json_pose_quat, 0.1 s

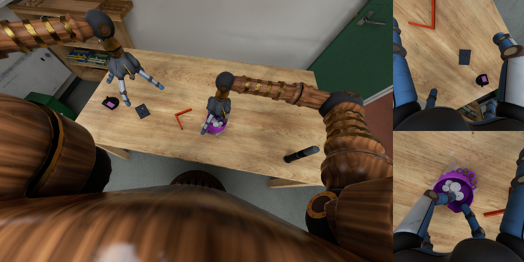R 540 -27 129, 0 0 -100, 43 90 0, 24, tips 0 -22 179, 146 0 157, 0 22 179, -146 0 157. L 539 424 298, 0 -1 -100, -100 -2 0, 195, tips 0 110 178, 146 0 157, 0 -109 179, -145 0 159. Base. Camera 97 14 828, 42 8 -90, 18 -98 0
{"right": {"position": [0.540, -0.027, 0.129], "rotation": [0.001, -0.222, -0.975, -0.001], "gripper": 0.024, "thumb": [0.000, -0.022, 0.179], "index": [0.146, 0.000, 0.157], "middle": [0.000, 0.022, 0.179], "ring": [-0.146, 0.000, 0.157]}, "left": {"position": [0.539, 0.424, 0.298], "rotation": [0.003, 0.716, -0.698, 0.002], "gripper": 0.195, "thumb": [0.000, 0.110, 0.178], "index": [0.146, 0.000, 0.157], "middle": [0.000, -0.109, 0.179], "ring": [-0.145, 0.000, 0.159]}, "base": [0.000, 0.000, 0.000]}

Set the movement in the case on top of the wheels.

{"right": {"gripper": 0.025, "ring": [-0.145, 0.000, 0.157]}, "left": {"position": [0.539, 0.426, 0.297], "gripper": 0.192, "thumb": [0.000, 0.103, 0.179], "middle": [0.000, -0.104, 0.179], "ring": [-0.146, 0.000, 0.158]}}
